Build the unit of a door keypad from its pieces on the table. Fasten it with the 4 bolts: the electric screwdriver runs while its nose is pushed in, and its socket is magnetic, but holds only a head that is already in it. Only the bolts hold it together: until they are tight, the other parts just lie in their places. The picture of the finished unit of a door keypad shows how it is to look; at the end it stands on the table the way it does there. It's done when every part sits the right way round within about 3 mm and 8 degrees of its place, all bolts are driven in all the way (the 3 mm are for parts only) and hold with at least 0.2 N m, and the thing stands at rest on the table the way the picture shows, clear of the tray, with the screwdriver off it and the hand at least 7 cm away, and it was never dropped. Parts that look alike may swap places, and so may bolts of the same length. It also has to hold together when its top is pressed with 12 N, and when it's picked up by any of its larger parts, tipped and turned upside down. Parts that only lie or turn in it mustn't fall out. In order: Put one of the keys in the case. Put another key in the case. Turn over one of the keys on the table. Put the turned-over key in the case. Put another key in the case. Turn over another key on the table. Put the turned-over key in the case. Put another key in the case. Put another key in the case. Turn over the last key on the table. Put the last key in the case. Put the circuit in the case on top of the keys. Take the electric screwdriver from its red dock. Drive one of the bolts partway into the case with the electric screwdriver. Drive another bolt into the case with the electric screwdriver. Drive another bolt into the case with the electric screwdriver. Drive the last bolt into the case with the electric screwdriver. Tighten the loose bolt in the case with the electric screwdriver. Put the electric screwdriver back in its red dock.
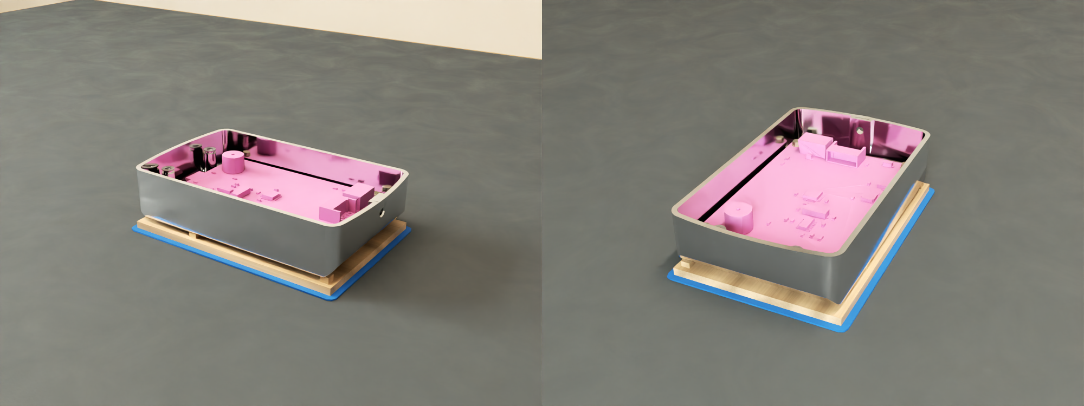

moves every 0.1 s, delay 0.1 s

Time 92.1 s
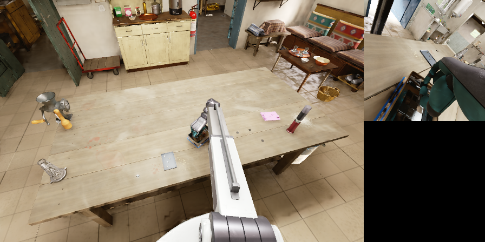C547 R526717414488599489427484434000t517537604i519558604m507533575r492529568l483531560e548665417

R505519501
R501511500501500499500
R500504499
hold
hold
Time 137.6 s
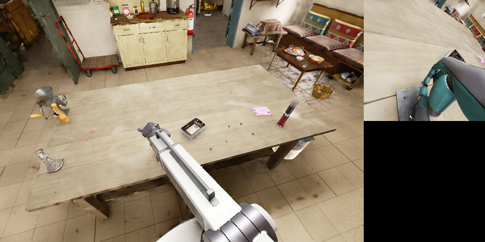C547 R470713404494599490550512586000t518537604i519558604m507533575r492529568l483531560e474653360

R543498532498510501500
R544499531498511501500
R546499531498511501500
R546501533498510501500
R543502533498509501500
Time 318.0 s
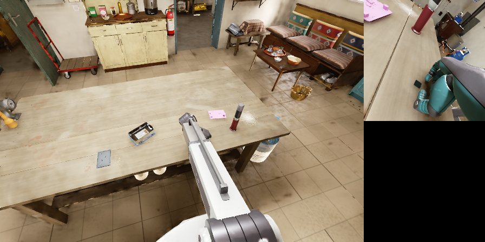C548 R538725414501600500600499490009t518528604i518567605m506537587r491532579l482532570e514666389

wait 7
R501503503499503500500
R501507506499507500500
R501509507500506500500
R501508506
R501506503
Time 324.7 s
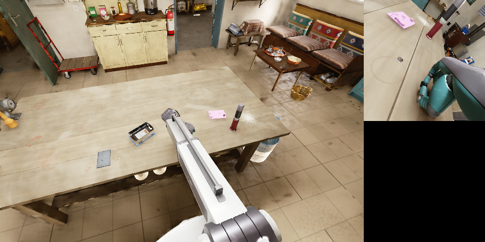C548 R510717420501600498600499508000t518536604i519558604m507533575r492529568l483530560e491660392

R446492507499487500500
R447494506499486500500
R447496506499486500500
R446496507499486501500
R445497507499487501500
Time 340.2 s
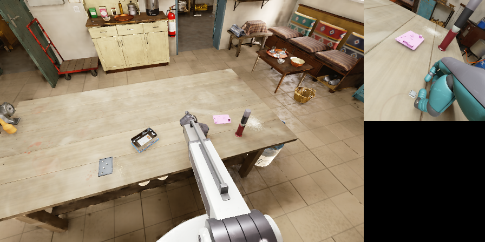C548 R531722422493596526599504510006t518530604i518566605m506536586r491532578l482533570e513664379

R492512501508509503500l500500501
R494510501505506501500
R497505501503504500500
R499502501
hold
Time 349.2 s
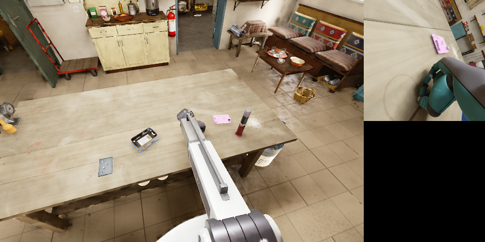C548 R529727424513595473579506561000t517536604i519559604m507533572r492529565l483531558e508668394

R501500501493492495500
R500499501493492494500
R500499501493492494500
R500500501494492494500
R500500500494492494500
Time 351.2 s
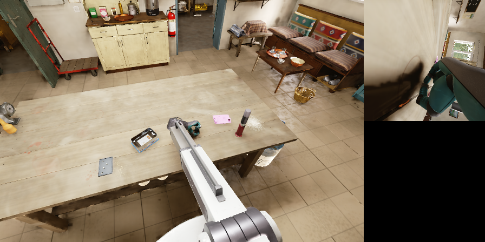C548 R531726424574560469536503593000t517536604i519559604m507533572r492529565l483531558e494681391

R498503500498493493500
R496503501498496496500
R493503502499498498500
R490504503
R489503503t500502499i500497499
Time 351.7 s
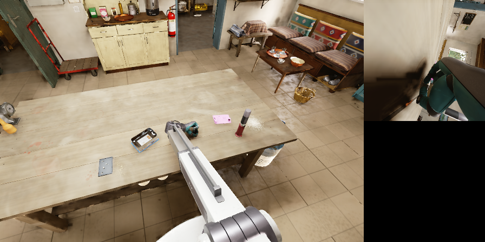C548 R529727424581552474528504596000t517536604i519559604m507533572r492529565l483531558e491685388

R488502503t500501500i500499500r500500499l501500500
R487500503t500499500i500501500r500500501l499500500
R486499503r499500500l500500501
R487496503r500500499l500500501
R489492503t500499500i500502501m500501503r500500503l500500504
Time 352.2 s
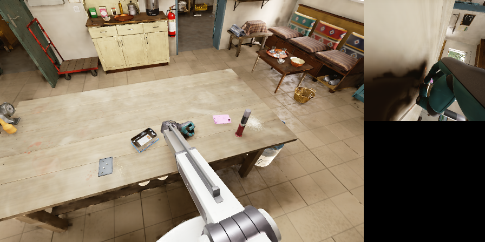C548 R521727426581552474528504596000t517535605i519559604m507532572r492529566l483531558e484686390

R493489502t500495501i499505501r500501505l500500506
R496489502t500493501i498507501m499502509r499501506l500501508
R499492501i499506501m499503509r499502505l500501506
R500496501t500498499m500501505r499501503l500501504
Ri500501500m500501503r500501503
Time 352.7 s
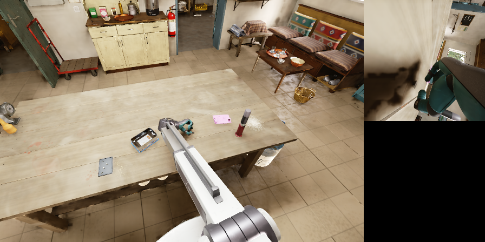C548 R519723426581552474528504596008t517528605i518567605m506535581r491531574l482532566e482682390

Rt500500499m500501503l500501502
Rr500500502l500501502
Rm500501503
R501499500500500501500r500500501
R502498501500500503500m500500502r500500501l500500501
R504496501501500506500
R506494502502500511500l500500502
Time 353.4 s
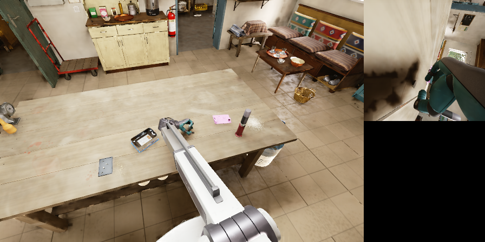C548 R519722426580554474528504596008t517528604i518567605m507536586r491532578l482533569e484680390

R509492502503500515500
R510492502503499517500
R511493502504500518500
R511494502505500519500
R512495503505500518500
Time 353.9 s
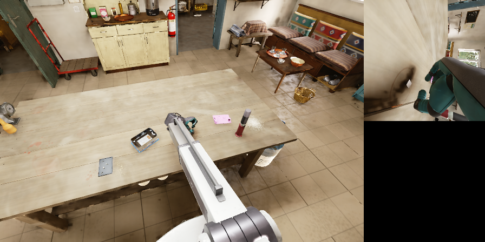C548 R523719427564574478526507596008t517528604i518567605m507536587r491532578l482532571e494670388

R512496504505501518500
R512499504506501518500
R512501503507501518500
R512502503507502518500
R512503503507503517500
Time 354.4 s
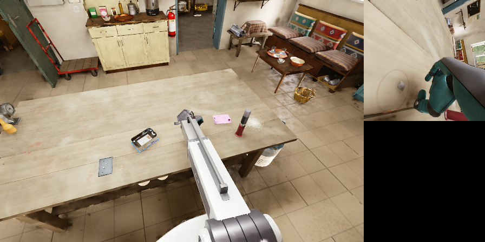C548 R528719429536592486525505597008t517528604i518567605m507536587r491532578l482532571e511662385

R512505503508503517500
R511506502508503516500
R510507502507503515500
R508506502505503511500
R506505502503503507500
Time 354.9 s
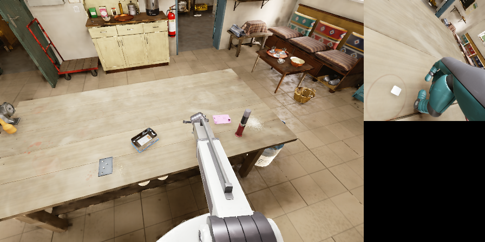C548 R533722431507600497529501596008t517528604i518567605m507536587r491532578l482532571e526663380

hold
R501501501501500501500
R500500500
hold
hold
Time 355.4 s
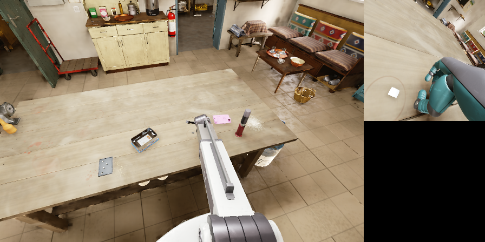C548 R534723431501600500531500595008t517528604i518567605m507536587r491532578l482532571e530665379

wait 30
R497499499500499500500
R492497496500496500500
R484498492500492500500
R478503489500489500500
R478509490500490500500
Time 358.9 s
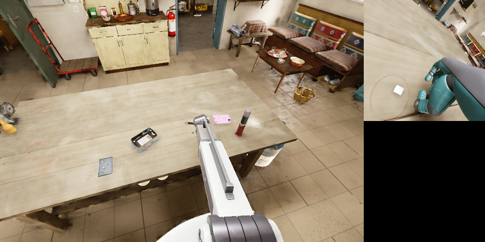C548 R530722429501600500526500597008t517528604i518567605m507536587r491532578l482532571e528664377

R483513493499493500500
R490511496499496501500
R495505499500498501500
hold
hold
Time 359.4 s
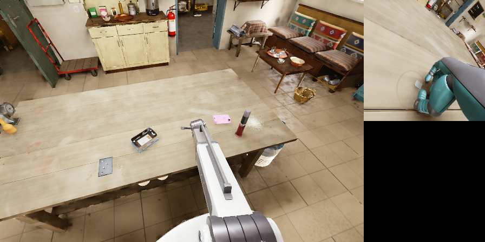C548 R523727426501600500514500599008t517528604i518567605m507536587r491532578l482532571e525667374

hold
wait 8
R498503501
R495507502
R495509502
R497508501
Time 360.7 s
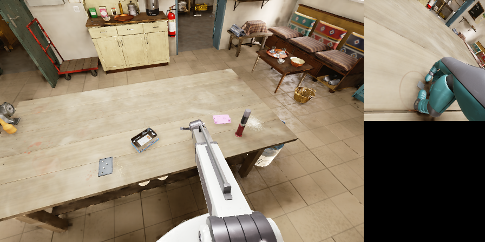C548 R521729426501600500514500599008t517528604i518567605m507536587r491532578l482532571e523669375

R498506501
R499504501i500501500
hold
R500503500
Rt500499500i499502502
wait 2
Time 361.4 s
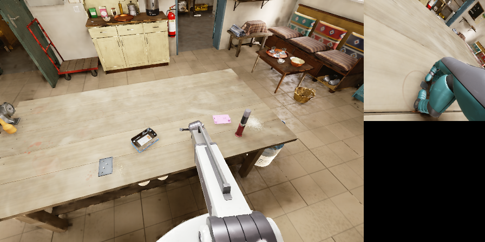C548 R521730426501600501514499599009t517528604i518567604m507536587r491532578l482532571e523670375

Ri499502503
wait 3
Rt500501500i500501502
Rt500505500i500496500
hold
R500503500t500504500i501496500
Ri501496500
Rt500502500i501496500
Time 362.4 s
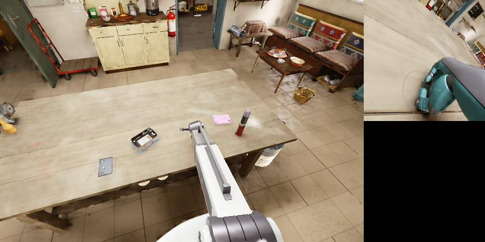C548 R521730426501600501514499599002t518533604i519563604m507536587r491532578l482532571e523670375

Rt500502500i500496500
Rt500503500i500496500
Rt500501500i500500501
R500503501t500501498i500498499m500500498r500499498l501500499
Rm500498496r500499496l501499496
Rt500503499i500497499m500498496l502499496
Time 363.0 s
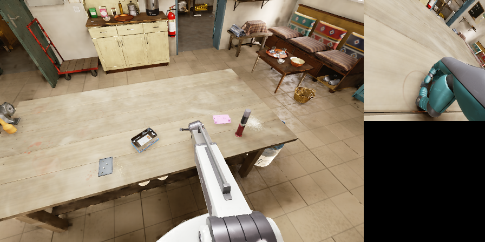C548 R521730426501600500514500599000t517534603i519560603m507536585r491531577l482532569e523670375

Rm500498496r500499496l501499496
Rm500498496r500499496l501499496
Rm500499496r500499496l501499496
Rm500499496r500499496l501500497
Rm500500497r500499496
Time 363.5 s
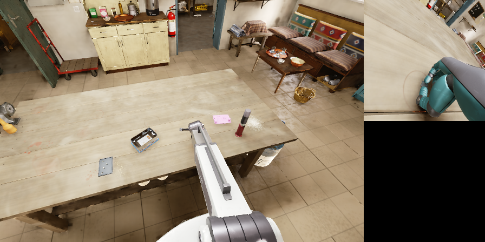C548 R521730426501600500514500599000t517535604i519560603m507533578r492529571l483531562e523670375

Rm500500497r500500496
Rl500500499
Rm500500498r500500497
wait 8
R500502501
R500501500
R500500500
hold
R501500501
R501500501
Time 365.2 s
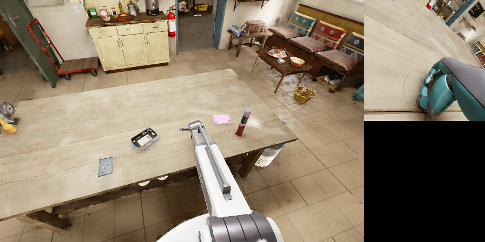C548 R520730426501600500514500599000t517536603i519560603m507533575r492529568l483531560e523670374

R500499501
R500499501t500502499i500496499
R500496500500499500500
R498492500500498500500t501503499i501496499
R494489499500495500500i501496498
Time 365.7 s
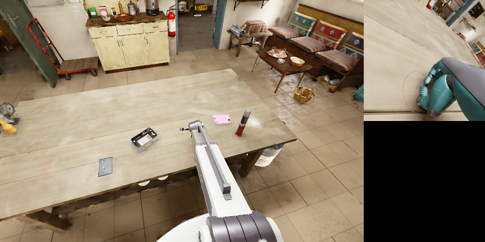C548 R521729426501600500514500599000t517536604i519558604m507533575r492529568l483531560e523669374

R489488498500490500500
R484488496500486500500t500503498
R480490495500483500500
R478492495500481500500
R478493495499480501500
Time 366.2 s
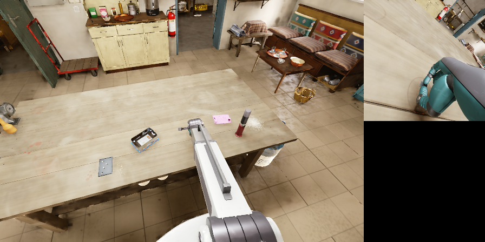C548 R514723424501600500494500600000t518536604i519558604m507533575r492529568l483531560e522664373

R478493494499480501500
R478494494500480501500
R478495495500481501500
R478496495500481500500
R477496495500480500500
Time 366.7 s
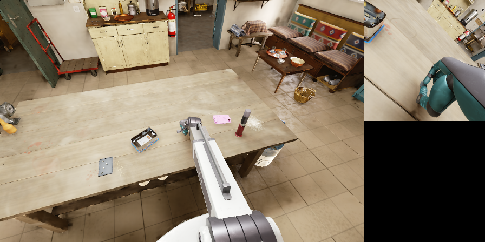C548 R502720421501600500460500592000t518536604i519558604m507533575r492529568l483531560e520661373

R477496495499480501500
R478496494499481501500
R477496493499481501500
R477496493499480501500
R478497495500480501500
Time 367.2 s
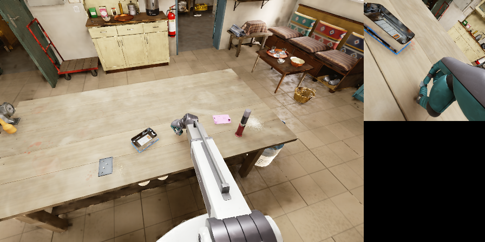C548 R490717417501600500431501572000t518537604i519558604m507533575r492529568l483531560e516659376

R479498495500481500500
R478498494499481500500
R477498494499480500500
R477498495499480501500
R477497495499481501500
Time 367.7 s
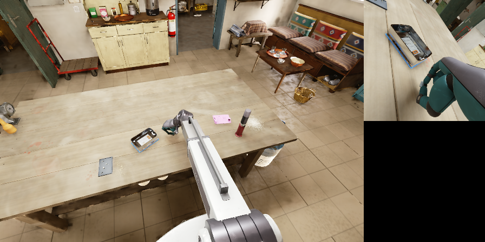C548 R478716414501600501410501543000t518537604i519558604m507533575r492529568l483531560e510658381

R477498495500481501500
R478499495500481500500
R478499495499481500500
R477499495499481500500
R477500495500481501500
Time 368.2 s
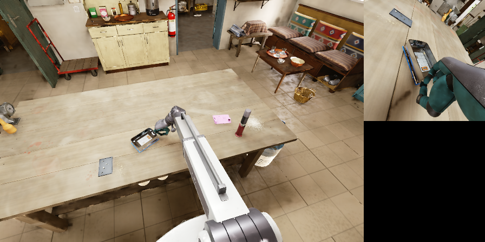C548 R466715411501600501400501509000t518537604i519558604m507533575r492529568l483531560e501658388

R477500494500481501500
R478500493499481500500
R477500493499480500500
R477501494499481500500
R477502494500481500500
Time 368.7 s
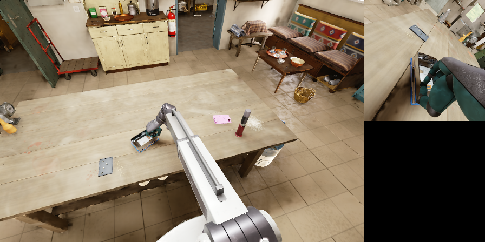C548 R454715407501600501403501474000t518537604i519558604m507533575r492529568l483531560e488658395

R478502494500481500500
R478501494500481500500
R479501495499482500500
R481502495499484501500
R486502497500488501500
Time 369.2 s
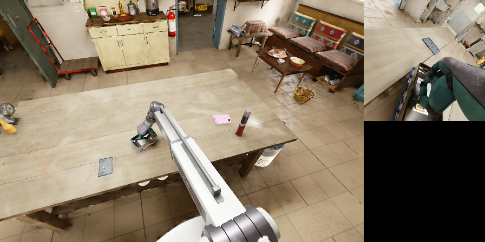C548 R442715404501600501418501443000t518537604i519558604m507533575r492529568l483531560e473659400

R491501498500492500500
R496500499
hold
hold
hold
hold
